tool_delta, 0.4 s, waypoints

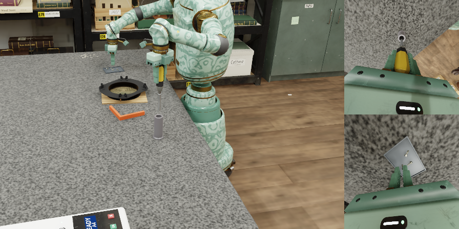R -324 932 2382, -1 100 -1, 3 0 -100, 9. L -25 691 1600, 1 100 0, 72 0 69, 29. Base. Camera 975, 2 47 88, 100 -4 0

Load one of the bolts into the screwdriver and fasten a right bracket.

R500499520500500500501 L500500499500500499490 B500499500
